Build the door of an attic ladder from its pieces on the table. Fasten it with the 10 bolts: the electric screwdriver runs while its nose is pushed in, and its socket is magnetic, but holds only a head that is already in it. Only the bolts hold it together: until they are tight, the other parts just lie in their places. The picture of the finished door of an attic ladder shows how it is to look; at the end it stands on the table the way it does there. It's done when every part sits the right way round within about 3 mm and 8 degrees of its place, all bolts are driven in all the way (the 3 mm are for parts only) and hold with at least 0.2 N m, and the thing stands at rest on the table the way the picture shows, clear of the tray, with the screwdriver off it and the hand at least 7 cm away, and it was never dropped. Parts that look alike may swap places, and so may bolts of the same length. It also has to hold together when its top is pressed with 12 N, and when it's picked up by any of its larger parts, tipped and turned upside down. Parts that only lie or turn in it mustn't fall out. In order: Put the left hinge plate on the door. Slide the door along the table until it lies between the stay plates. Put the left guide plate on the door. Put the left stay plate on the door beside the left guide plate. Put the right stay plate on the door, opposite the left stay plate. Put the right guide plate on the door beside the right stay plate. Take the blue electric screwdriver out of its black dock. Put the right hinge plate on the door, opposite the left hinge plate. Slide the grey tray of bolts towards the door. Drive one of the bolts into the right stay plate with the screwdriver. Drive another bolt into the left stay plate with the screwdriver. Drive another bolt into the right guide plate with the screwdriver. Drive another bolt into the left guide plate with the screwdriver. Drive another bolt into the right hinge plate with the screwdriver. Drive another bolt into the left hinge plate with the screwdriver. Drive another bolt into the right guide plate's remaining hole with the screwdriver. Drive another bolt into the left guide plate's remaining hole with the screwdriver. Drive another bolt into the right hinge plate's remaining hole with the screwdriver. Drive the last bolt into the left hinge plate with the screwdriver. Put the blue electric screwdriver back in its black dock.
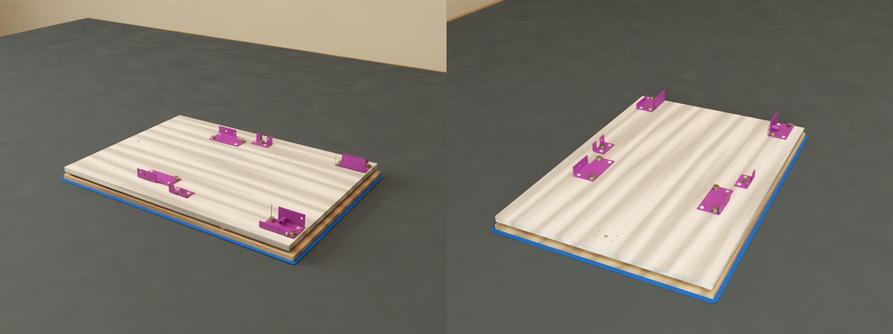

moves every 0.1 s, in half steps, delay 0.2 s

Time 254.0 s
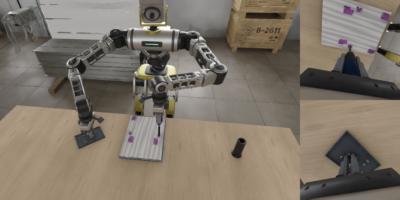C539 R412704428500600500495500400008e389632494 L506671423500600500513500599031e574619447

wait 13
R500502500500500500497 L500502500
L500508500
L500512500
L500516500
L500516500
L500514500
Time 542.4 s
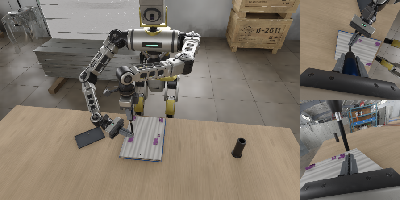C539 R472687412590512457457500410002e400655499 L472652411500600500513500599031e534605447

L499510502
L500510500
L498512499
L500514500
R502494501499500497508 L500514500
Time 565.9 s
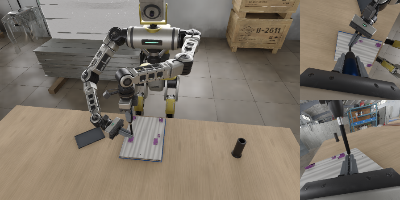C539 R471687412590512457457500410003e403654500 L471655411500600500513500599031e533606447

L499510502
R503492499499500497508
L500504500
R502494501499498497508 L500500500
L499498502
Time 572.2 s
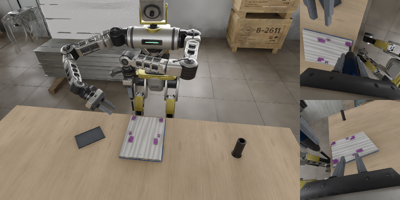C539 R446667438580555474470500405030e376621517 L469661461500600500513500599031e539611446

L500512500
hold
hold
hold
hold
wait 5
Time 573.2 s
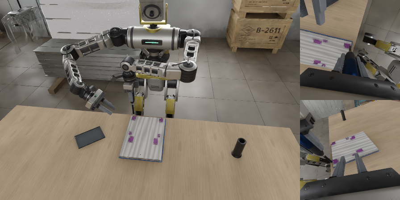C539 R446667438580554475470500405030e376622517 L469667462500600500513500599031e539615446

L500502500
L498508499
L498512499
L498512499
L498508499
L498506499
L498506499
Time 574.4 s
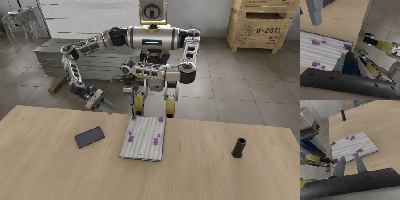C539 R446667438580554475470500405030e376622517 L468671462500600500513500599031e538617447

hold
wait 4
L500508500
L500512500
L500514500
L500514500
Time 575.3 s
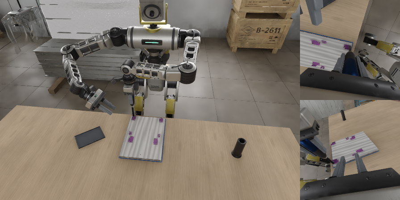C539 R446667438580554475470500405030e376622517 L468671462500600500513500599031e539617447

L500514500
L500516500
hold
L500518500
hold
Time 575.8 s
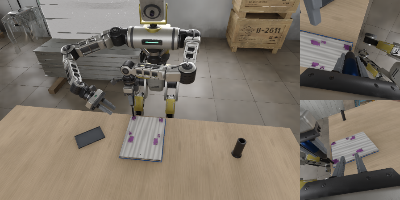C539 R446667438580554474470500405030e376621517 L468672462500600500513500599031e538618447

L500520500
hold
R499500497
hold
hold
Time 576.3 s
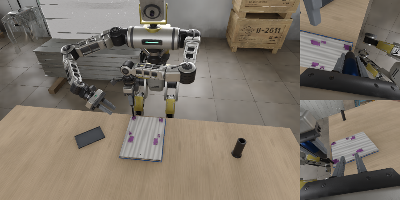C539 R446667438580554474470500405030e376622517 L468672462501600500513500599031e538618447

hold
hold
hold
hold
hold
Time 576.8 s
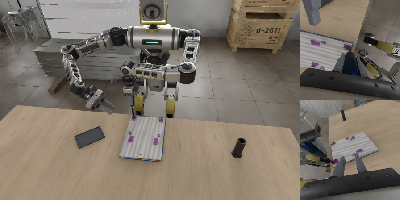C539 R446667438580554475470500405030e376622517 L468672462501600500513500599031e538618447

hold
hold
hold
hold
hold
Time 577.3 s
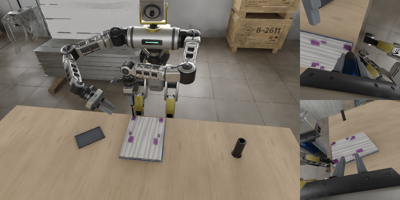C539 R446667438580554475470500405030e376622517 L468673462501600500513500599031e538618447

hold
hold
hold
hold
hold
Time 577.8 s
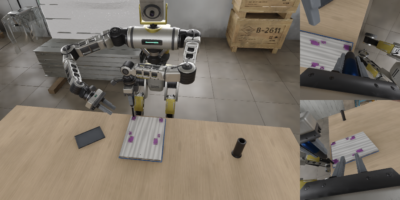C539 R446667438580554475470500405030e376622517 L468673462501600500513500599031e538618447

hold
hold
hold
hold
hold
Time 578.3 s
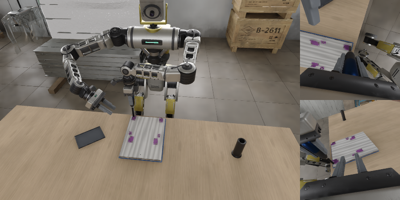C539 R446667438580554474470500405030e376622517 L468673462501600500513500599031e538618447

hold
hold
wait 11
L500502500
L500484500
L503460499
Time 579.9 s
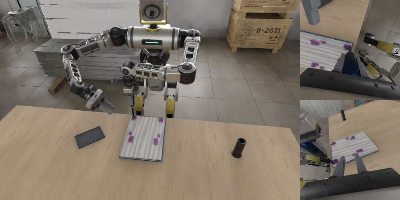C539 R446667438580554475470500405030e376622517 L468673462500600500513500599031e538618447

L506440496
L529442484
L562462468
L586478457
L593482451
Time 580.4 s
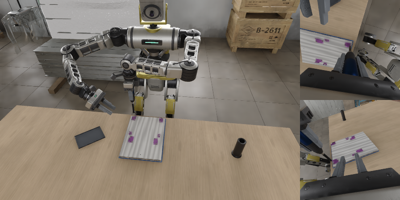C539 R446667437580554475470500405030e376622517 L471663460500600500513500599031e541613445

L595484452
L595486452
L594486454
L593486456
L593488456
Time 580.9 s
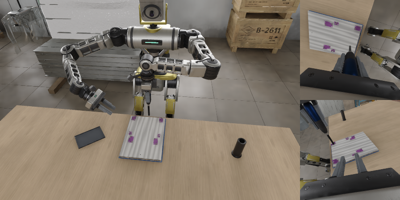C539 R446667437580554475470500405030e376622517 L495658448500600500513500599031e566611445

L594488454
L595486452
L595484452
L596486450
L598488451
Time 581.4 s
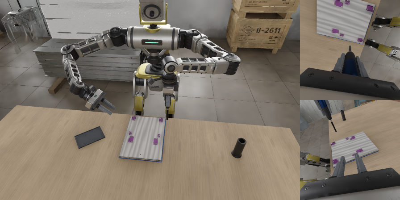C539 R446667437580554475470500405030e376622517 L520655435500600500513500599031e589609452

L598492451
L594494454
L596492455
L599490454
L599486454
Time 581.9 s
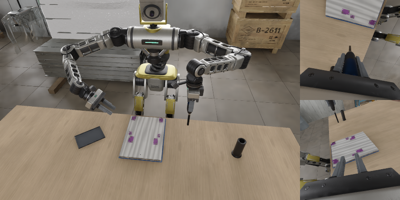C539 R446667437580554475470500405030e376622517 L545652422500600500513500599031e604608462

L596484455
L594484454
L594488454
L595490452
L593488451
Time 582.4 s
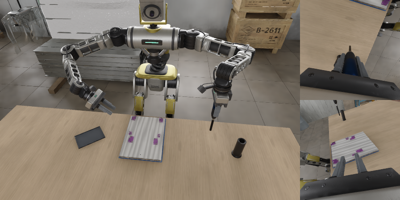C539 R446667437580554475470500405030e376622517 L571649410500600500513500599031e611607468

L588488453
L581490459
L564492469
L543492477
L522494485
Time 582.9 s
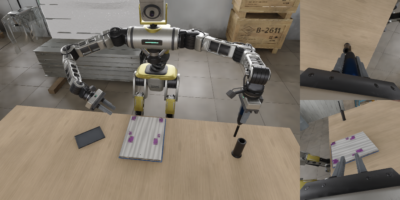C539 R446667437580554475470500405030e376622517 L595646397500600500513500599031e609605467

L507496494
L501498498
hold
hold
hold
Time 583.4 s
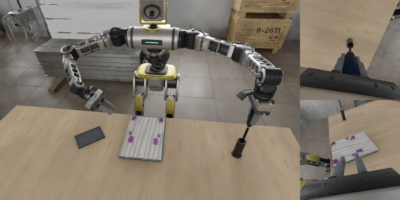C539 R446667437580554475470500405030e376622517 L601646394500600500513500599031e607604465

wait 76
L500512500
L500532500
L499552502
L499566502
L498572499
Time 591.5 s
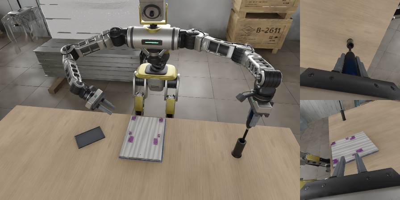C539 R446667437580554475470500405030e376622517 L601649394500600500513500599031e608606465

L498572499
L498560499e501514503
Re499492497 L500544500
L502526501
L499520502
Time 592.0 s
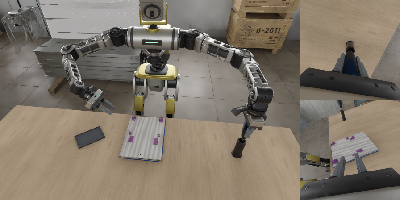C539 R446667437580554475470500405030e376622517 L601667394500600500513500599031e608612466

L499522502
L499518502
L499512502
hold
L500502500
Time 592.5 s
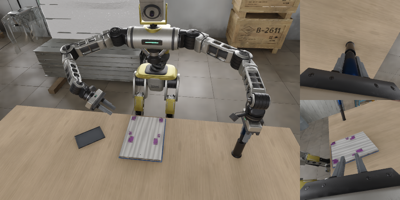C539 R446667437580554475470500405030e376621516 L601674394500600500513500599031e608613466

hold
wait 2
L500502500500500500514
L500502500500500500509
L500500500
L500500500500500500503
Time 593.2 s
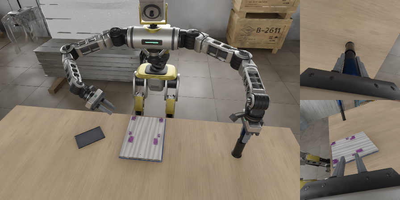C539 R446667437580554475470500405030e376621516 L601674394500600500513500599044e608613466

hold
hold
L500500500500500500505
L500492500
L500484500
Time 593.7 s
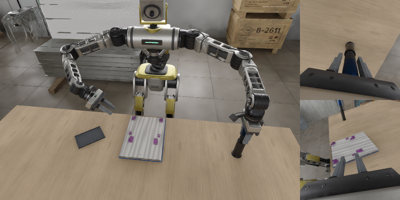C539 R446667437580554475470500405030e376621516 L601674394500600500513500599046e608613466

L500468500
L499452502500500500505
L502432501
L504418502
L502416501
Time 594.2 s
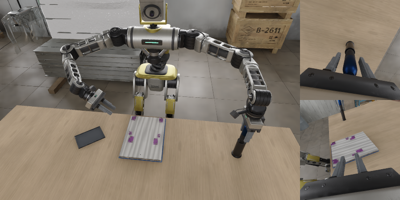C539 R446667437580554475470500405030e376621516 L601668394500600500513500599056e609611466

L498422499
L498440499
L500458500
L502480501
L500492500
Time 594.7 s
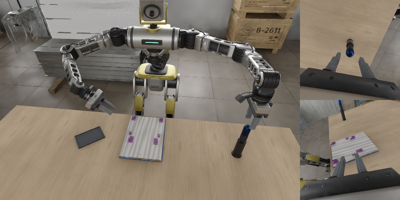C539 R446667437580554475470500405030e376621516 L601648394500600500513500599056e608604465

hold
hold
hold
hold
hold
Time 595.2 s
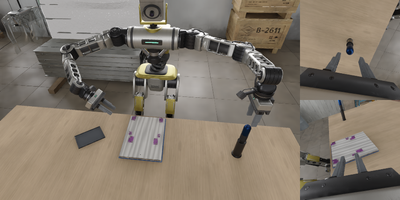C539 R446667437580554475470500405030e376621516 L601645394500600500513500599056e608603465

hold
hold
hold
hold
hold
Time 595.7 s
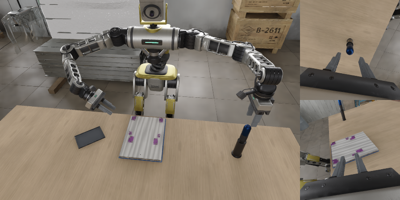C539 R446667437580554475470500405030e376621516 L601645394500600500513500599056e608603465

done
